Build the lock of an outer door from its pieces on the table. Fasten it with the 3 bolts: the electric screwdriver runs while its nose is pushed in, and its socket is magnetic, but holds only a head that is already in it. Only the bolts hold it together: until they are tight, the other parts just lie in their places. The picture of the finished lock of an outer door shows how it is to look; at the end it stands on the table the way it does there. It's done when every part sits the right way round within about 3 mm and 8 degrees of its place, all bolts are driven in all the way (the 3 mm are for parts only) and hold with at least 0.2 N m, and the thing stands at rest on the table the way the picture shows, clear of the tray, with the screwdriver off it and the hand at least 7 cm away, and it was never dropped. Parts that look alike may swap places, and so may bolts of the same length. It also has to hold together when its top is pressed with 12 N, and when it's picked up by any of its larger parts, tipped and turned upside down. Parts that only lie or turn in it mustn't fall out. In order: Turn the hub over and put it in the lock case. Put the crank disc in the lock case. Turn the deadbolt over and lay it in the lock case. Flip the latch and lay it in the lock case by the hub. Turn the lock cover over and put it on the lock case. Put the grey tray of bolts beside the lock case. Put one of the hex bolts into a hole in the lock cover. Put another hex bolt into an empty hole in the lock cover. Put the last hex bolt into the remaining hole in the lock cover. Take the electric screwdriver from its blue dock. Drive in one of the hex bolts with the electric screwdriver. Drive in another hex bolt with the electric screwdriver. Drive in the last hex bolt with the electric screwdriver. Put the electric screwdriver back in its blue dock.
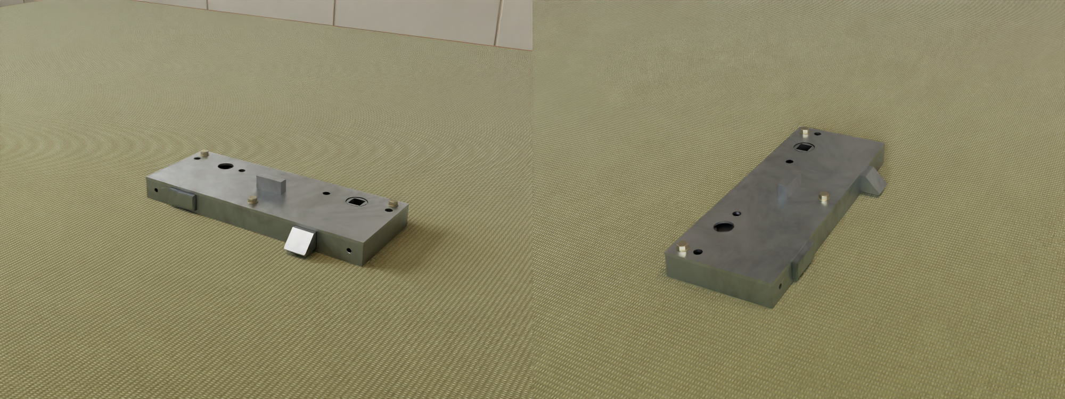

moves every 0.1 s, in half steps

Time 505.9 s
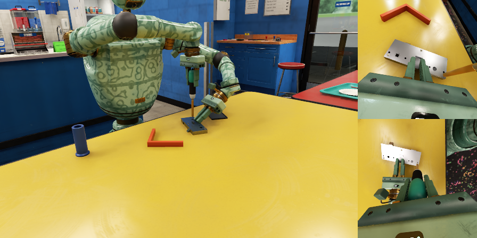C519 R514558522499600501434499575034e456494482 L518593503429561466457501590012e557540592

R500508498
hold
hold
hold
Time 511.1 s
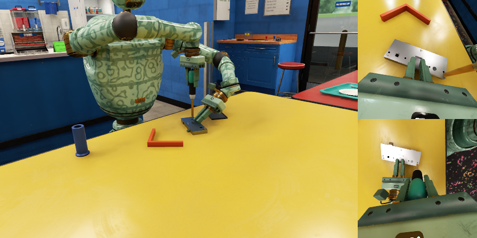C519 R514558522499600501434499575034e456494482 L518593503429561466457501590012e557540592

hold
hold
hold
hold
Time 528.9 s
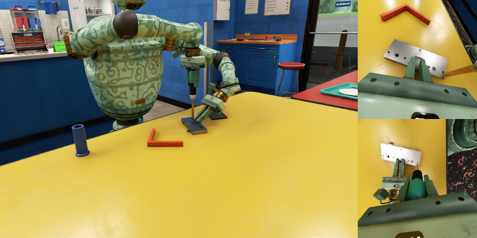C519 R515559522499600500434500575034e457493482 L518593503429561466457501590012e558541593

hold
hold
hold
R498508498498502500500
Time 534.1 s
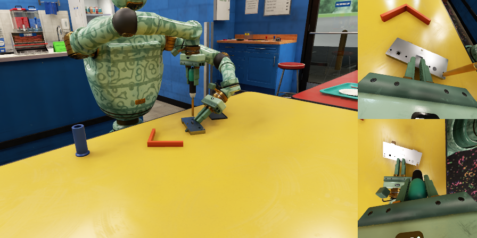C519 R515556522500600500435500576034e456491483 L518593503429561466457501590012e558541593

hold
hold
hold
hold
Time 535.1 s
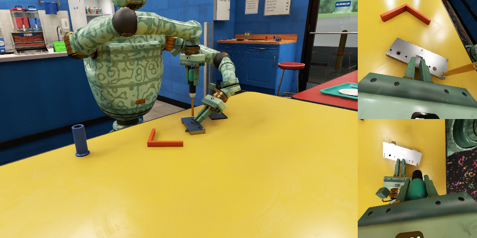C519 R514557522500600500435500576034e456491483 L518593503429561466457501590012e558541593

hold
hold
L498504500
hold
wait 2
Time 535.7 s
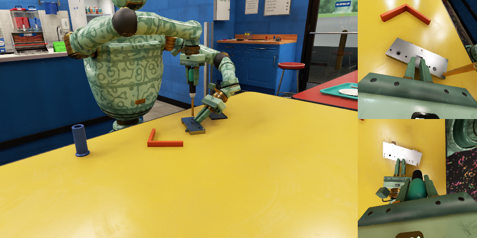C519 R514556522500600499435500576034e456491483 L518593503429561466457501590012e558541593

hold
hold
hold
hold
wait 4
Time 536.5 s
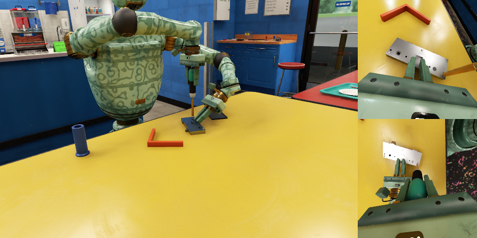C519 R514557522500600500435500576034e456491483 L518593503429561466457501590012e558541593

L500502502
hold
L500504500
hold
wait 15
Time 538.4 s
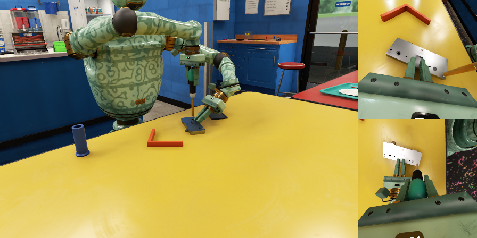C519 R514557522500600500435500576034e456491483 L518593503429561466457501590012e558541592

L498502502
hold
L500504502
hold
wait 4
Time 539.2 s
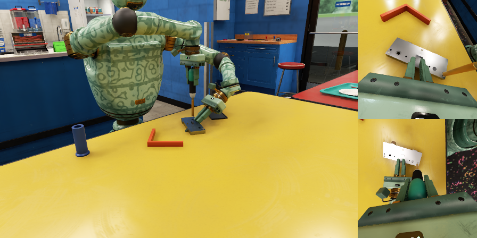C519 R514557522500600500435500576034e456491483 L518593503429561466457501590012e558541593

hold
hold
hold
hold
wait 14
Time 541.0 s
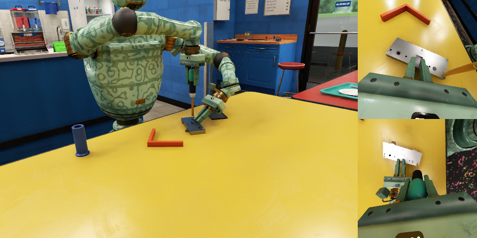C519 R514557522500600500435500576034e456491483 L518593503429561466457501590012e558541593

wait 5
R500498500
R502498502
hold
R502498502
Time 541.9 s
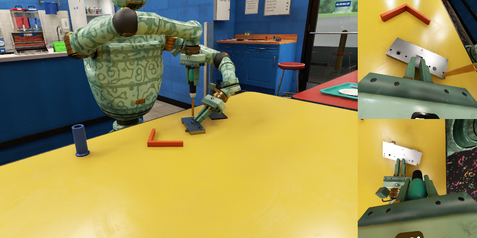C519 R515557522500600499435500576034e456491483 L518593503429561466457501590012e558541593

R500498502502500500500
hold
R500498500
hold
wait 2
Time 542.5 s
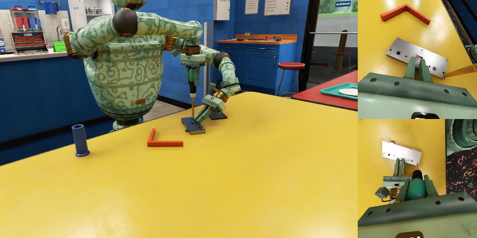C519 R515557523500600500435499576034e456491483 L518593503429561466457501590012e558541593

hold
hold
hold
hold
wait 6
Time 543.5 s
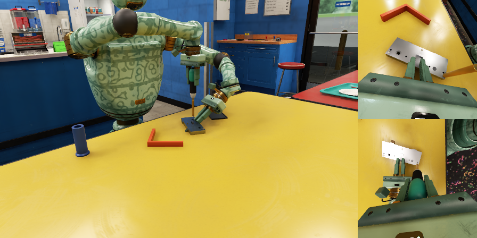C519 R515557523500600500435499576034e456491483 L518593503429561466457501590012e558541593

hold
hold
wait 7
R500504500
R500508500498500502500
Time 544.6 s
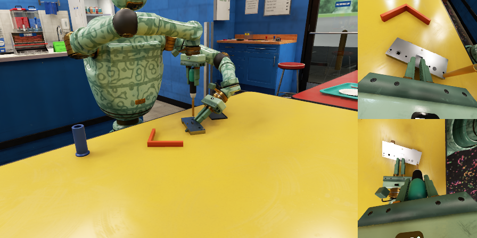C519 R515557523500600500434499576034e456492483 L518593503429561466457501590012e558541593

R500508502
R500508502
R498510500 L498502500
hold
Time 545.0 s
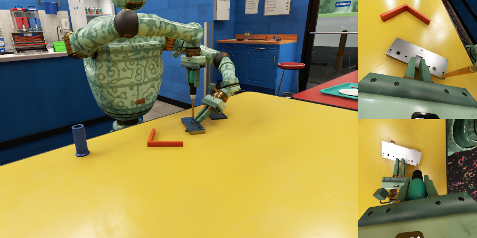C519 R515559523499600500435500576034e457492483 L518593503429561466457501590012e558541593

L500504500
hold
R498506500
R498508500
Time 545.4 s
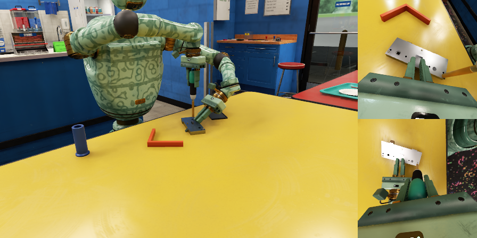C519 R515559523499600500435500576034e457492483 L518593503429561466457501590012e558541593

hold
hold
hold
R500508500
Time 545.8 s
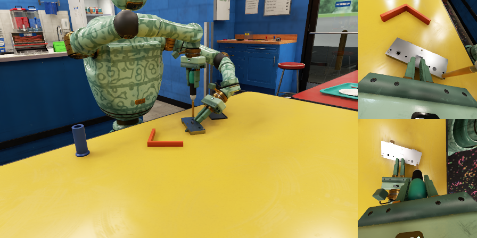C519 R515559523499600500435500576034e457493483 L518593503429561466457501590012e558541593

hold
hold
hold
R498508500
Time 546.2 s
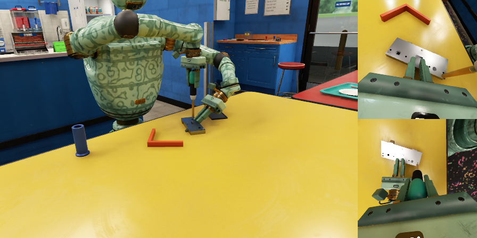C519 R515559523499600499434500575034e457493483 L518593503429561466457501590012e558541593

hold
hold
hold
hold
hold
hold
hold
R498508500
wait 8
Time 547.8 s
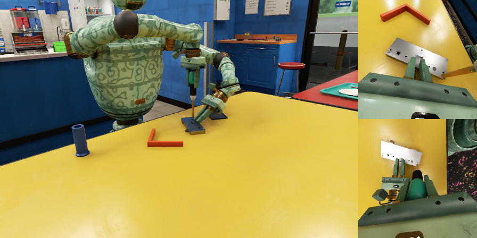C519 R515559523499600500435500576034e457493483 L518593503429561466457501590012e558541593

hold
hold
hold
hold
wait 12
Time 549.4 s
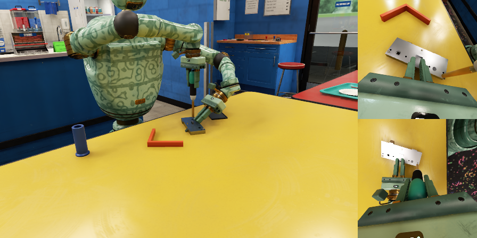C519 R515559523499600500435500576034e457493483 L518593503429561466457501590012e558541593

hold
hold
hold
hold
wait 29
